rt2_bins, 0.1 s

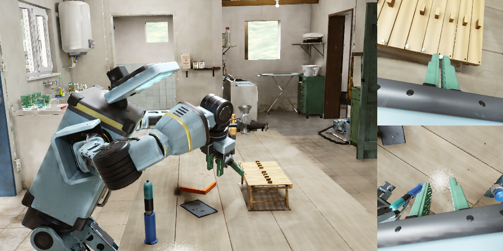R 476 -337 1063, -1 33 -94, 65 -71 -26, 32. L 613 91 902, 70 1 -72, 0 -100 -1, 6. Base. Camera 412 -1387 1416, -1 98 -20, 100 1 -3

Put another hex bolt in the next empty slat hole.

0 128 128 128 128 128 128 181 128 128 126 128 128 128 255 128 128 128
